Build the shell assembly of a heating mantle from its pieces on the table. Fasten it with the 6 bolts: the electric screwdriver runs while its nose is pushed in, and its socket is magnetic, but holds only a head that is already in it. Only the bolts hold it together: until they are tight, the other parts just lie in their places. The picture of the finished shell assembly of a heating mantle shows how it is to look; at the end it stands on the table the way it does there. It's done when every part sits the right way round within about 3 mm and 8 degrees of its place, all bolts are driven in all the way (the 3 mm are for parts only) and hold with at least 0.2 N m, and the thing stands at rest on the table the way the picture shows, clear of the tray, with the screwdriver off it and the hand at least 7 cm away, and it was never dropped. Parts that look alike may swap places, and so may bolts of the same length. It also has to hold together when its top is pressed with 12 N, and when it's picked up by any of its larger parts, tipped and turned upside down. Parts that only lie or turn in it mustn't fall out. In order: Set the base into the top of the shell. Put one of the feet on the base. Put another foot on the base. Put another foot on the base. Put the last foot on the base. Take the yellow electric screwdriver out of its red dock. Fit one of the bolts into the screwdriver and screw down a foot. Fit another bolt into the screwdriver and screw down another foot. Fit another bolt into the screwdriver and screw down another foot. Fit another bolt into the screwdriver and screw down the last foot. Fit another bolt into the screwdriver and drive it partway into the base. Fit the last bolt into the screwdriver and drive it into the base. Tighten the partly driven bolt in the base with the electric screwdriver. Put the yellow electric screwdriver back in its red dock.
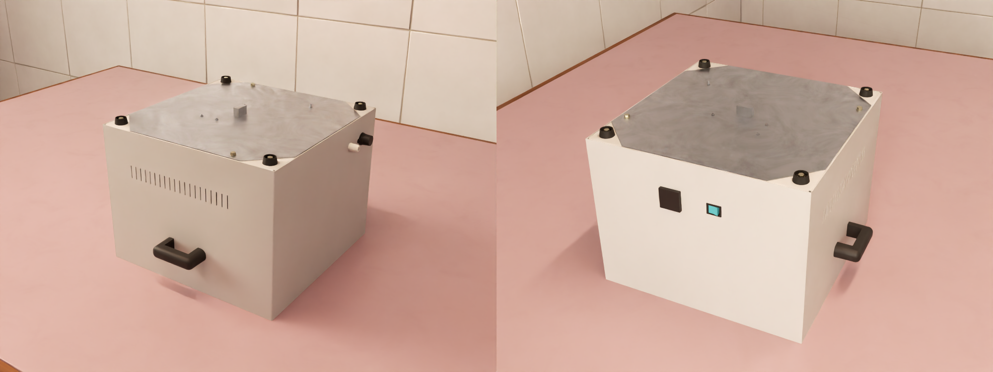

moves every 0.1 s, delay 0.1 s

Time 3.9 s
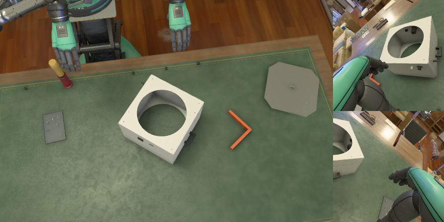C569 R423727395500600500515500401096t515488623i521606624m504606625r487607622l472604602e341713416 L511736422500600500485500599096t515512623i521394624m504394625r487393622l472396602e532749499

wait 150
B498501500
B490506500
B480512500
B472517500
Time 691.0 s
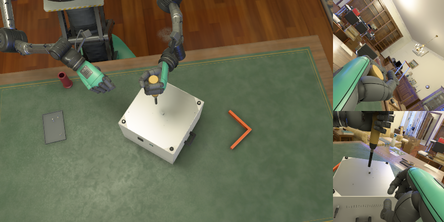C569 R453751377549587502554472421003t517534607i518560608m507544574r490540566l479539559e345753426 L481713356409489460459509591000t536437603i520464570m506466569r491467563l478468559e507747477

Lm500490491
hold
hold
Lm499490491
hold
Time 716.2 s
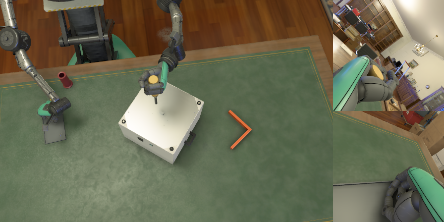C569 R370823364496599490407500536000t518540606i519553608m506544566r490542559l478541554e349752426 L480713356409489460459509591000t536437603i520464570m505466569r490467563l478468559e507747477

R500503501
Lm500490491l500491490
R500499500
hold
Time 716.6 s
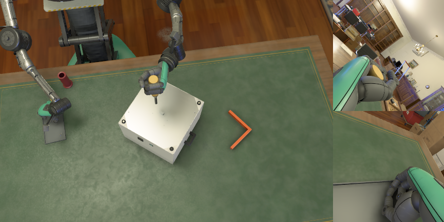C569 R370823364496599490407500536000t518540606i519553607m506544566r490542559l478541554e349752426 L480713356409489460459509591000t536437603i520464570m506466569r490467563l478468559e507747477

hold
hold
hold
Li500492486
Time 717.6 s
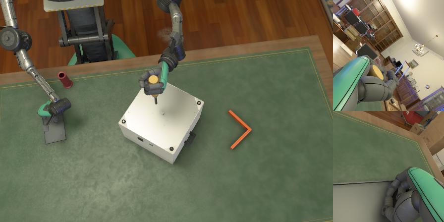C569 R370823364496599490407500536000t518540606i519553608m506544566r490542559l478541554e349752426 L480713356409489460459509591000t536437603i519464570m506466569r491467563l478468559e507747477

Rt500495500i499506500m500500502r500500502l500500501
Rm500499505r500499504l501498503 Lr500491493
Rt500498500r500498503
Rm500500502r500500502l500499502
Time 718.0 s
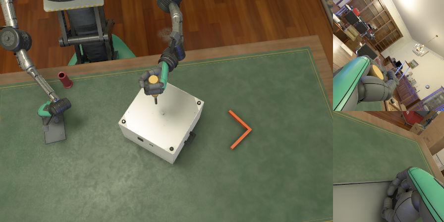C569 R370823364496599490407500536001t517535606i518559608m506544569r490541561l479540556e349752426 L480713356409489460459509591000t536437603i519464570m506466569r491467563l478468559e507747477

Rm500500501r500500501
R500499501
R500497501 Lr499491493
R500494501m500500502r500500501l501500501
R500490501t500499500r500500502l501500502
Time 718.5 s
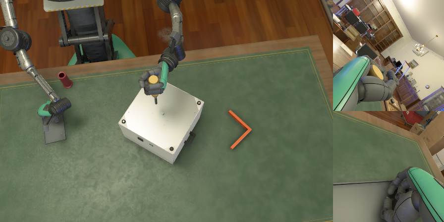C569 R370823364496599490407500536001t517535606i518560608m506543571r490541563l478539557e348752426 L480713356409489460459509591000t536437603i519464570m506466569r491467563l478468559e507747477

R500490501m500500502 Li502492487
Rm500500502r500500502l500500502 Ll499491490
Rr500499501
Rr500499501
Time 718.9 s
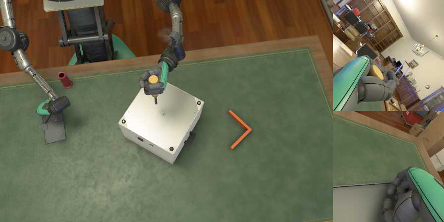C569 R370820364496599490407500536002t517534606i518560608m506543573r490541565l479539559e347751425 L480713356409489460459509591000t536437603i520464570m506466569r490467563l478468559e507747477

Rm500501501
Ll500490490
hold
hold
hold
hold
Lr500491492
Li501492487
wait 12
Lr500491493
hold
hold
hold
hold
hold
hold
hold
Ll499491489
hold
hold
hold
hold
Lm500489492l500491489
hold
hold
hold
hold
hold
hold
hold
Lm500490491
Li500492487r501491493l500490490
hold
hold
hold
hold
Lr500491493
Li501492487
hold
R499499500
R499497500500498500500 L498494501m499490491
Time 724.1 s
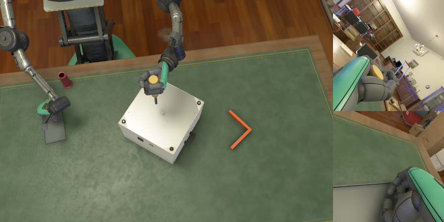C569 R370820364496599490407500536003t517534606i518560608m507544574r490540566l479539560e347751425 L480713356409489460459509591000t536437603i519464570m506466569r491467563l478468559e507747477

R499494499500494499500 L496490502500500501500r499491492
R498494499500484498500 L486495509500498507500
R497496499499473497500 L474506517500495514500
R497498500498467497500 L465513522500493518500
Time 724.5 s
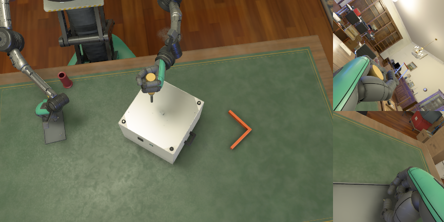C569 R370818363501599489401502515003t517534606i518560608m507544574r490540566l479539560e337752425 L475712359412480457455505589000t536437603i519464570m505466569r491467562l478468559e508749482

R497498500498465497500e457497502 L462515524499493520500
R498499499499465496500 L461518523500493520500i502492487
R498499498499465496500 L462520521501492520500m500490491
R498499498499465496500 L462523519502492519500l500491489e482532509
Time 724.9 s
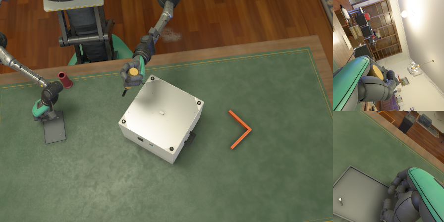C569 R369817363511599490407507465003t517534606i518560608m507544574r490540566l479539560e320751426 L460719367427456448446490584000t536437603i520464570m505466569r491467562l478468559e506759490

R498499498499465497500 L462528518503492519500
R498499498498465496500 L464532515504491519500r500491493
R498499498498465496500e467490511 L467534512505491518500
R498499497499465496500 L470537509506491517500m501489491
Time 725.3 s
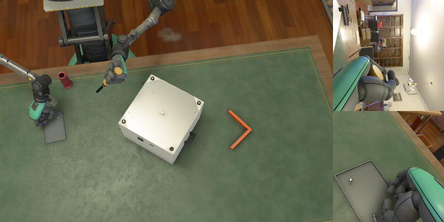C569 R369818362519598496437509423003t517534606i518560608m507544574r490540566l479539560e306748430 L446731373448442437441471575000t536437603i520464570m505466569r491467562l478468559e493775492

R498498497499465496500 L472539507507491517500
R498500497498465496500 L472539505508491516500
R498500497498465496500 L472538505509492515500
R498500497499465496500e485490506 L473538505510492515500e459518504
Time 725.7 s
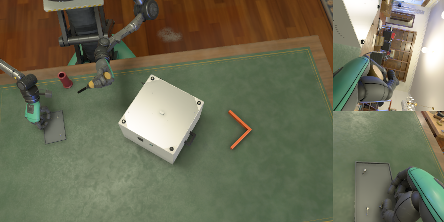C569 R369817362523597506483510402003t517534606i518560608m507544574r490540566l479539560e296745434 L436748375471440425441449563000t536437603i520464570m506466569r491467562l478468559e473788495

R498499497499465496500 L474538504510492514500i501492487
R499499496499466496500 L476538503511492513500l499491490
R499499496499467496500 L479536503512493513500m500489492e473506498
R499498495499467496500 L486538505513493512500e488502495
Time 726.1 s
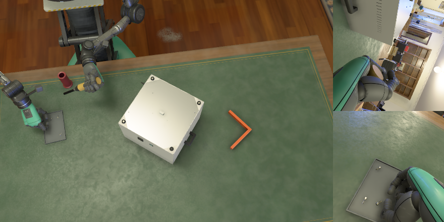C569 R368817361522596516533508406003t517534606i518560608m507544574r490540566l479539560e294742435 L426765376491449415447430548000t536437603i520464570m506466569r491467562l478468559e459793495

R499498495499467496500 L496540505513493511500e499499495
R501499496499466496500 L508540506514494511500m499490491
R500499497498465496500 L520535506515494510500e503501508
R500500498498466496500 L527529507516494509500l500490490
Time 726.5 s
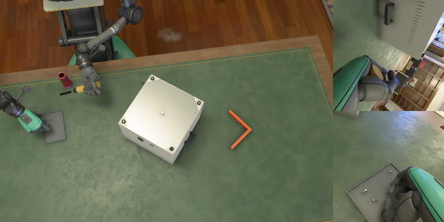C569 R367817360517596524573504432003t517534606i518560608m507544574r490540566l479539560e301746432 L429782378506466406455415528000t536437603i520464570m505466569r491467563l478468559e459793496

R500500498499470497500 L530521506515495508500e501502511
R501499499499477497500 L524513505512496506500
R501499500499485498500 L515508503508497504500
R500499500499492499500 L507503501
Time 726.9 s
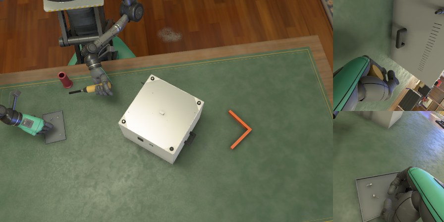C569 R367817359512595528591500459003t517534606i518560608m507544574r490540566l479539560e310749428 L439789380513481403461409512000t536437603i520464570m505466569r491467563l478468559e459793500

L502500501502500501500
R499499500500499501500 L501499500501500501500
hold
R500500500 L500499500m500490491
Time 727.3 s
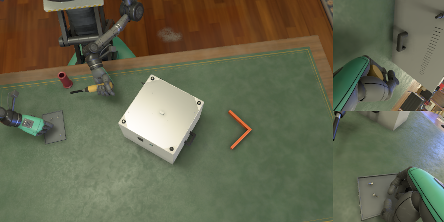C569 R367817359511595528593500464003t517534606i518560608m507544574r490540566l479539560e313749427 L440790381514483402462408510000t536437603i520464570m505466569r491467563l478468559e459793500

L500499501501500501500
Ll500491489
hold
Li500492487
hold
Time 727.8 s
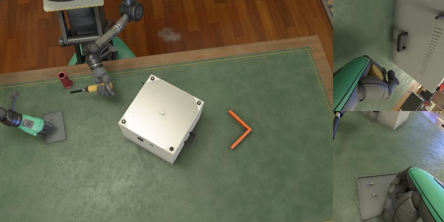C569 R367817359511595528593500463003t517534606i518560608m507544574r490540566l479539560e314749427 L440790381514484402463408510000t536437603i520464570m505466569r491467563l478468559e459793500

hold
hold
hold
Lm501490491
Li501492487
hold
hold
hold
hold
hold
Lm500490491
hold
hold
Lm499489491
Li502492487
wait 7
Li501492487
Lm500490491l499491490
hold
hold
hold
Ll500491490
hold
R501500502
R502502505
R505505510500500499500
R507507514
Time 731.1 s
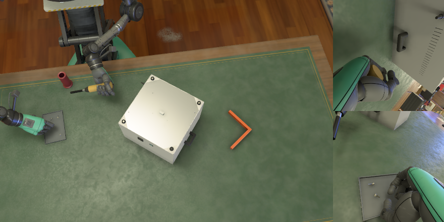C569 R368818361511595528593500463003t517534606i518560608m507544574r490540566l479539560e312749428 L440790381514484402463408510000t536437603i520464570m505466569r491467563l478468559e459793500

R506509512
R504509508500499500500 Lm501490491
R503507504 L500499500
R501505502
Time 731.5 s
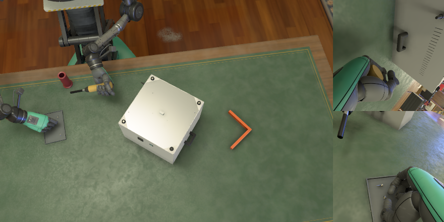C569 R370821365511595528593500464003t517534606i518560608m507544574r490540566l479539560e310751429 L440790381514484402463408510000t536437603i520464570m506466569r491467563l478468559e459793500

hold
R500500500
hold
Lm500489491l500491489
hold
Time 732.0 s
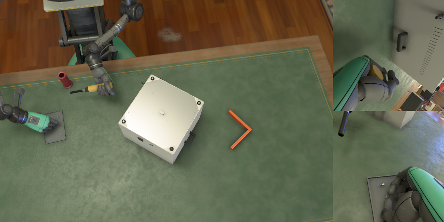C569 R370822365511595528593500464003t517534606i518560608m507544574r490540566l479539560e311752429 L440790381514484402463408510000t536437603i520464570m506466569r491467563l478468559e459793500

Lr499492492
R500501501 Li500492487m499490491
R499503501
R499504500
R500503500
R500499501t500500501 Lr500491493
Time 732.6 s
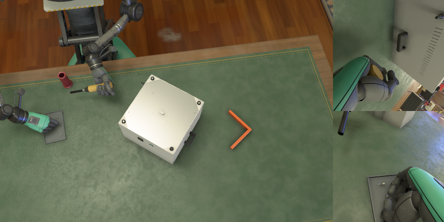C569 R370823365511595528593499464003t518534606i518559607m507544574r490540566l479539560e311752429 L440790381514484402463408510000t536437603i519464570m505466569r490467562l478468559e459793500

Li501492487
hold
R500500500
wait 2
R500500500t499502500i500498500 Lm500489492
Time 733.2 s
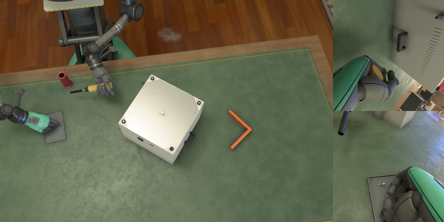C569 R370823365511595528593500464000t517536606i518558607m507544574r490540566l479539560e311752430 L440790381514484402463408510000t536437603i519464570m505465570r490467562l478468559e459793500

Rt499502499i500498499
Rt500503498i501497498m500500497r500500497l500500497
Rt500503499i500497499l501500497
Ri500498499m500500497r500500497 Lr500491493
R500500500m500500497r500500497l501501498 Li502492487
Ri500499500m500500497r500500497l500500498 Ll501490490
Rm500500497l500500498 Lm501490491
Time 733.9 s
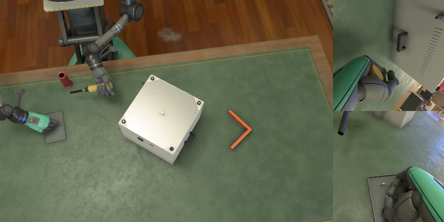C569 R370823365511595528593500464000t518538605i519556606m507544570r490540562l479540556e311752430 L440790381514484402463408510000t536437603i520464570m505465570r491467563l478468559e459793500

Rt500501499i500498500m500500497r500501497l500500498
Rt500502500m500500497l500501498
R500500500i500498500m500500497 Ll500492490
Rt500502500m500501498r500501499l500501499 Lm500490491
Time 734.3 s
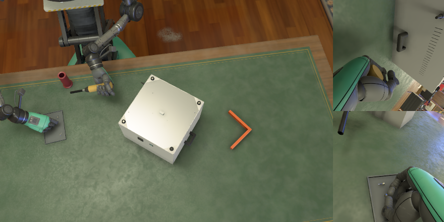C569 R370823365511595528593500464000t518540605i519554606m507544566r490541559l479540553e311752430 L440790381514484402463408510000t536437603i520464570m506465569r491467563l479468559e459793500

R500501501i500498500l500501499
Rt500502500r500501499
Li501492486
Ri500498499
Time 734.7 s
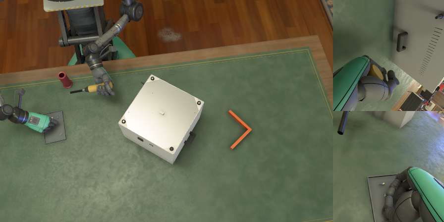C569 R370823365511595528593499464000t518540605i519554607m507545564r490542558l478541552e311752430 L440790381514484402463408510000t536437603i520464570m506466569r491467563l478468559e459793500

R500500500 Lm499490491
Rt500502499
hold
hold
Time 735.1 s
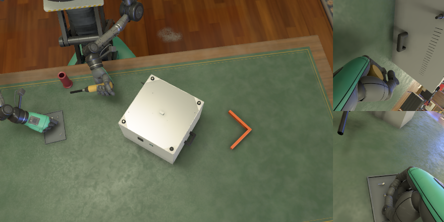C569 R370823365511595528593500464000t518540605i519554607m507545564r490542558l478541552e311752429 L440790381514484402463408510000t536437603i520464570m505466569r491467563l478468559e459793500

hold
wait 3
R500498501
R500494501 Ll500492490
R500491500
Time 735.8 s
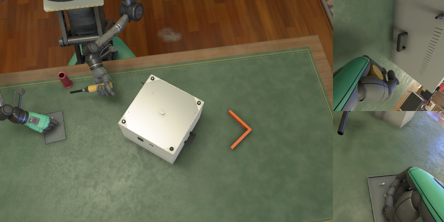C569 R370823365511595528593500464000t518540605i519554607m507545564r490542558l478541552e311752430 L440790381514484402463408510000t536437603i520464570m505466569r491467563l478468559e459793500

R500490500m500500501
R500492500r499500501l500499501 Lm500490491
hold
hold
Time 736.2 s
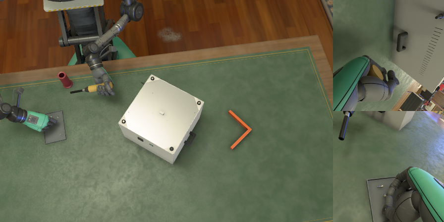C569 R370820365511595528593500464000t518540605i519554607m507545565r490542558l478541553e309751430 L440790381514484402463408510000t536437603i520464570m505466569r491467563l478468559e459793500

Rm500499501 Li500492487
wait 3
Rt500501500
Li501492486
Lr500492492
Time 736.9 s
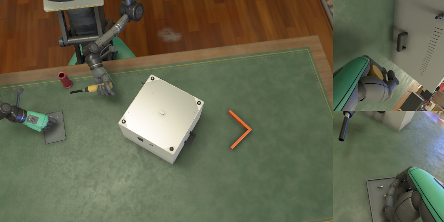C569 R370820365511595528593500464000t518540605i519554607m507544566r489542559l478541553e309751430 L440790381514484402463408510000t536437603i519464570m505466569r491467563l478468559e459793500

Rt500502499i500498499
hold
hold
hold
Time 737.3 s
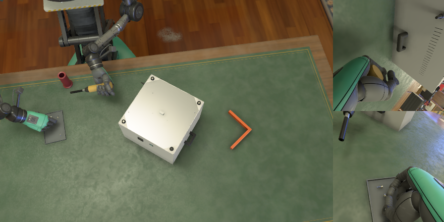C569 R370820365511595528593500464000t518541605i519554607m507544566r489542559l478541553e309751430 L440790381514484402463408510000t536437603i519464570m505466569r491467562l478468559e459793500

hold
Lm501489491
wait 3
R500497502500502500500 L500497500i502492487
R501493505501505500500 L500495500r500491493
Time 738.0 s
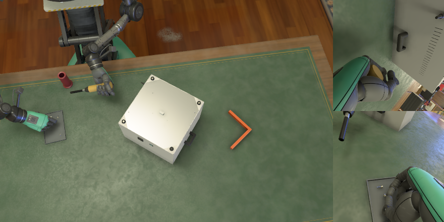C569 R370820365511595528593500464000t518541605i519554607m507544566r489542559l478541553e309751430 L440790381514484402463408510000t536437603i519464570m506466569r491467562l478468559e459793500

R501495512501514499500 L495496500m500490491
R502499520501524498500 L490500500
R502501525502530497500 L486506499
R503500526502531497500e463486523 L486511499i501492487m499489491r499491493
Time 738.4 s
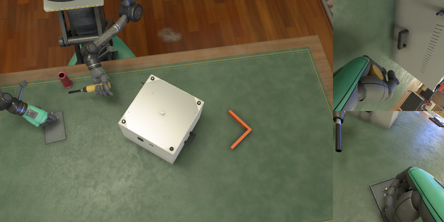C569 R371818372521595525578499438000t518541605i519554607m507544566r489542559l478541553e294749438 L437790380514484402463408510000t536437603i520464570m506466569r491467562l478468559e457794499

R504501524502530497500 L487514499
R505501524502528497500e478492518 L488514499
R506502525502526497500e484506522 L488514500
R505502524502527497500e487516525 L488513500
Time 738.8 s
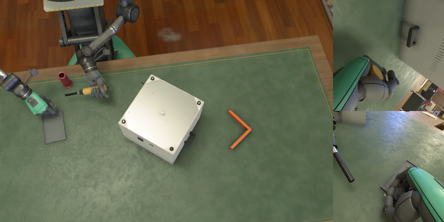C569 R374819382533593516547499412000t518541605i519554607m507544566r489542559l478541553e284746446 L431796380514484402463408510000t536437603i520464570m505466569r490467563l478468559e453794498

R503502522502528497500 L489513500e496500498
R503503520502526498500 L490514500501500501500e502500493
R503504515501522498500 L492512499e506498491
R502509509500513499500 L496509499
